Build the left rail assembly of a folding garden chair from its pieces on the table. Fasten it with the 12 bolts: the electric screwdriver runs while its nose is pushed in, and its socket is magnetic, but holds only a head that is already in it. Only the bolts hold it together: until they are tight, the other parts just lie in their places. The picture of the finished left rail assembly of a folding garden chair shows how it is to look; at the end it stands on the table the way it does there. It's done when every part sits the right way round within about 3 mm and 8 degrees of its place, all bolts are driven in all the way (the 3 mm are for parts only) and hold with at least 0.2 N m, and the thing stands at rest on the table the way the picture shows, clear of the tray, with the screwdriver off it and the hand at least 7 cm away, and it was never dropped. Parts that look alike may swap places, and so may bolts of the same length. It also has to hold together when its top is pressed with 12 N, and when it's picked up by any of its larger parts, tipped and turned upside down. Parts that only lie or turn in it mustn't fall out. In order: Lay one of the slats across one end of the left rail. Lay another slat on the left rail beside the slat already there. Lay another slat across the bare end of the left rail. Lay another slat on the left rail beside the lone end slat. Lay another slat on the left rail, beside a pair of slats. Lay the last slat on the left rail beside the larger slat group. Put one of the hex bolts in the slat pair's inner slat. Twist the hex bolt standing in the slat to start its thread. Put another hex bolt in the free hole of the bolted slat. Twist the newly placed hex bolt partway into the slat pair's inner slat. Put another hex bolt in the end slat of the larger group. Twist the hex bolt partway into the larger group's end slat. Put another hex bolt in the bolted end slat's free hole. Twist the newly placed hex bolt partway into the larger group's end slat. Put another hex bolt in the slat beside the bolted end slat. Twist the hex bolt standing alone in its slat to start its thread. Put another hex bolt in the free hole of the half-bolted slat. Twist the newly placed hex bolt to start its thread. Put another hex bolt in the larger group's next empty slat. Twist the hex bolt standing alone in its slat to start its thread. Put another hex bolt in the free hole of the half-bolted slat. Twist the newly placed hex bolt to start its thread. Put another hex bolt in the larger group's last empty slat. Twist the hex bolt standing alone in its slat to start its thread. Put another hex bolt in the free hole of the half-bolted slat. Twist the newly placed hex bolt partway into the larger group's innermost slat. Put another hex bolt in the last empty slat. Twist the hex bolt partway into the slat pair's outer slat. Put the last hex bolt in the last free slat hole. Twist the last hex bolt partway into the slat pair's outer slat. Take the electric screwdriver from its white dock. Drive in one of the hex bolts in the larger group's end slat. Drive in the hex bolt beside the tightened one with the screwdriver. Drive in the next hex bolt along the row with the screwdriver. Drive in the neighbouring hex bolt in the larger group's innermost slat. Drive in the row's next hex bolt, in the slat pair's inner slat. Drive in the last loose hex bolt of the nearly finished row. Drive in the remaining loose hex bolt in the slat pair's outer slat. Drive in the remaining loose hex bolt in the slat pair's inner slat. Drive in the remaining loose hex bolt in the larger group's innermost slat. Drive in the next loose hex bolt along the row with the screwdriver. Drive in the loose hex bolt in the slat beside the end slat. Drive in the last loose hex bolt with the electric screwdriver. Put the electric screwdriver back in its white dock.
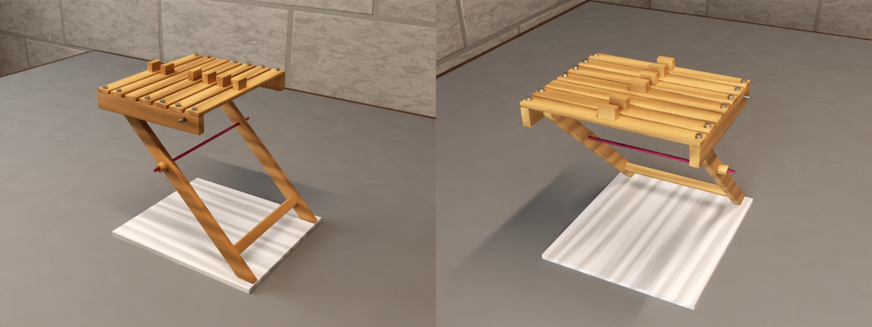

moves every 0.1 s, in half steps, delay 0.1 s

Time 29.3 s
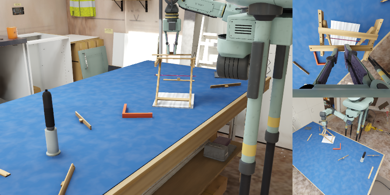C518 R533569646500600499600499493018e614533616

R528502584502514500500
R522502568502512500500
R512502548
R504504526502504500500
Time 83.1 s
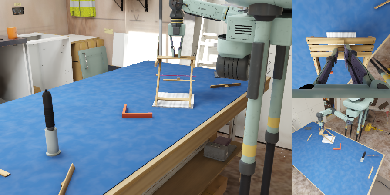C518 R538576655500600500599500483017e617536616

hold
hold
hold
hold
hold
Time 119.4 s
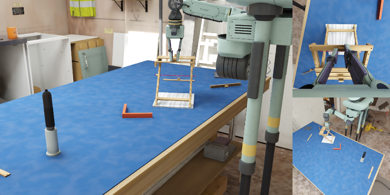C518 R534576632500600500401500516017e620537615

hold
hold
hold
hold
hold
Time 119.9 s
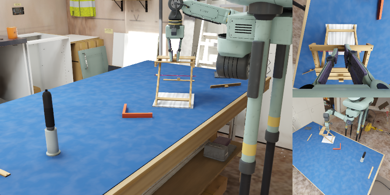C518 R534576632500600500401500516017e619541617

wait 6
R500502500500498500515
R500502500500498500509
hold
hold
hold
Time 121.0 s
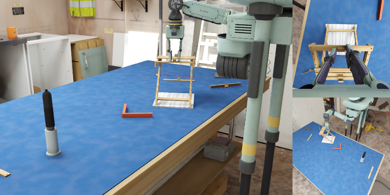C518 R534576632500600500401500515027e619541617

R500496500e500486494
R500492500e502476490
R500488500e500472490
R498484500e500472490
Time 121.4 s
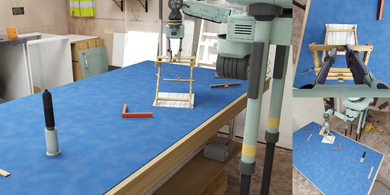C518 R534575632500600500401500515027e619538616

R498482502
R500480502
R500484500
R500490500
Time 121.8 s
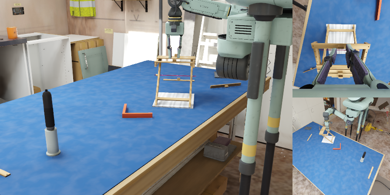C518 R533572632500600500401500515027e619534614

hold
R500500500
hold
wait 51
B500503500
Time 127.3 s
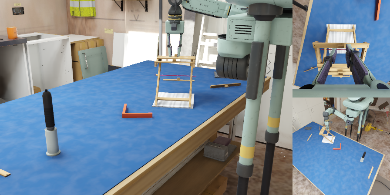C518 R533571632500600500401500515027e619534614

B500507500
B500513500
B500518500
B501523499
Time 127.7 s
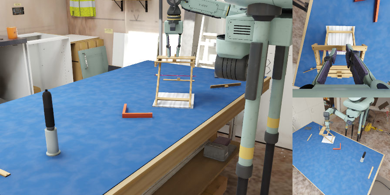C518 R531571628500600500401500515027e616534610

B501527499
B501531499
B500535500
B500538500
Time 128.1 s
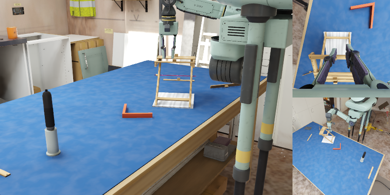C518 R523571618500600500401500515027e609534600

B500540499
B501542499
B501544499
B501544500
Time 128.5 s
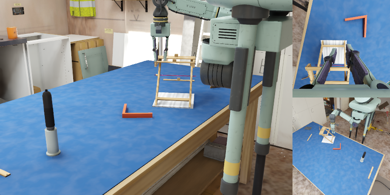C518 R513571604500600500401500515027e598534586

B501544499
B501544499
B501542499
B500541500
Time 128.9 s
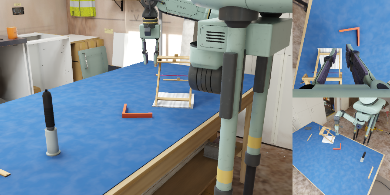C518 R502571590500600500401500516027e587534571

B500538499
B500537499
B501533499
B501529500
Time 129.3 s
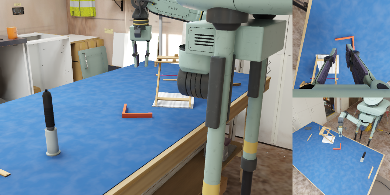C518 R494571579500600500401500516027e580534561

B501524500
B500520500
B500515500
B500510500
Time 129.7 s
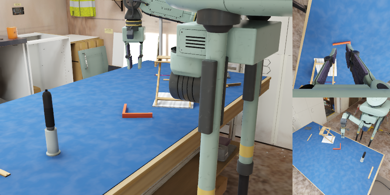C518 R488571570500600500401500516027e573534552

B500505500
hold
hold
hold
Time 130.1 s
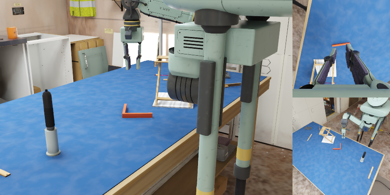C518 R487571569500600500401500516027e572534551

hold
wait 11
R496500498
R488500492
R476498480500502500506
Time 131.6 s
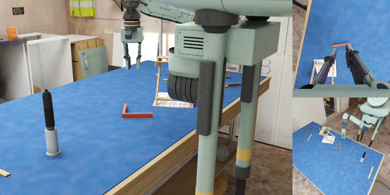C518 R487571569500600500401500516027e571533551

R460498468500506500500
R444498456500506500500
R432496444500508498500
R424494438500508500500
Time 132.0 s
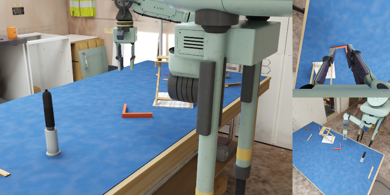C518 R479570563500600500402500519033e566531553

R420496434500508500500
R416496434500510500500
R416496434500510502500e414494514
R418498434498508502500
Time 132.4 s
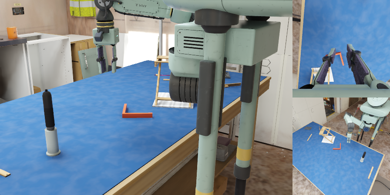C518 R460569548501600501404501526033e545525556

R418500430498508502500e410496504
R422498434500510502500e410498500
R418496434500510502500e400512503
R416496440500508500500
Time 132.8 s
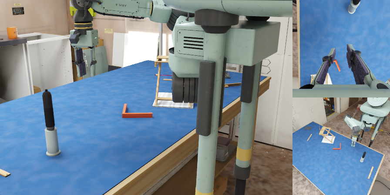C518 R445569536501600500405500532033e531524556

R416496442500508500500
R418494438500510502500
R420494436500510502500e410502470
R418498434500508502500e404522473
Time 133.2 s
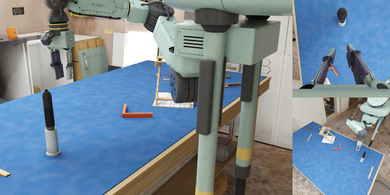C518 R427568523501600500407501538033e510523553

R420500434500508502500
R420500434500508502500
R422502436500508502500
R420510436500508502500
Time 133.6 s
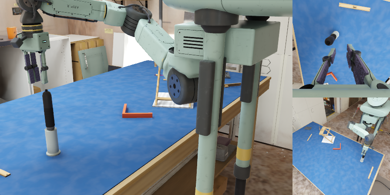C518 R408568507501600500410501544033e485526542

R428526442500508502500
R438540450500508502500
R444558454500506502500
R446572460500506502500
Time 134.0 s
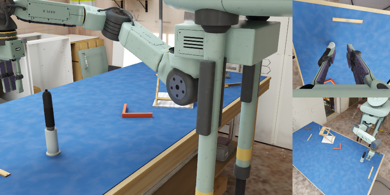C518 R393574495501600500413501550033e471530532

R450580464500506502500
R454586466
R460588470500504502500
R464592474500504502500
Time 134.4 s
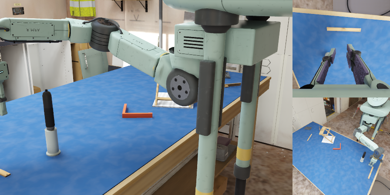C518 R384589488501600500415501552033e464536527

R470596476500504502500
R476592480
R480582484500502502500
R482568486
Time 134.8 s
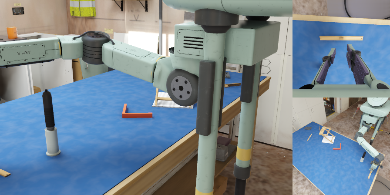C518 R377608483501600500416501555033e458546523

R488546492500502502500
R492528496
R498512500
hold
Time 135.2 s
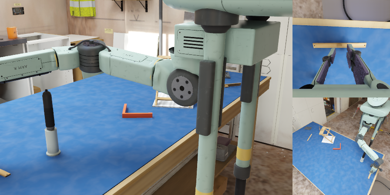C518 R374619481500600500417500556033e455552520

R500500502
hold
hold
hold
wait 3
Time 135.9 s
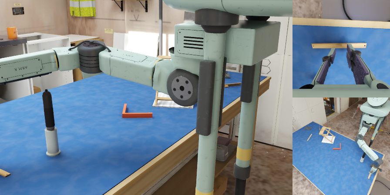C518 R374619481500600500417500556033e455552520

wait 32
R502502498
R504506498
R506512498
R506516498500498500500
R506518498
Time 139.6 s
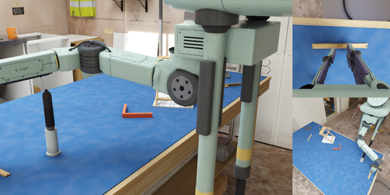C518 R375621481500600500417500556033e456553521

R504518498
R502518498
R502516498
R502510500
